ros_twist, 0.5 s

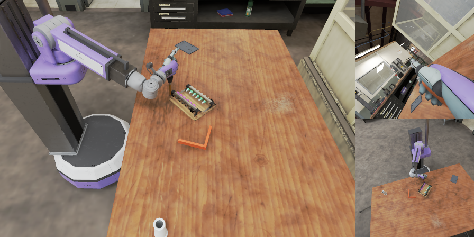R 583 -41 1006, -22 97 3, 97 22 6, 0, tips 66 95 80, 21 32 69, 5 31 69, -11 30 70, -28 37 72. Base. Camera 653 -1021 1655, -1 66 -75, 100 2 0

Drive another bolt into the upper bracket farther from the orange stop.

twist: {linear: {x: -0.001, y: 0.000, z: 0.015}, angular: {x: 0.00, y: 0.00, z: 0.00}}
gripper: {position: 0.000}
thumb: {thumb_x: 0.000, thumb_y: 0.000, thumb_z: 0.000}
index: {index_x: 0.000, index_y: 0.000, index_z: 0.000}
middle: {middle_x: 0.000, middle_y: 0.000, middle_z: 0.000}
ring: {ring_x: 0.000, ring_y: 0.000, ring_z: 0.000}
little: {little_x: 0.000, little_y: 0.000, little_z: 0.000}
cmd_vel: {linear: {x: 0.000, y: 0.000}, angular: {z: 0.000}}
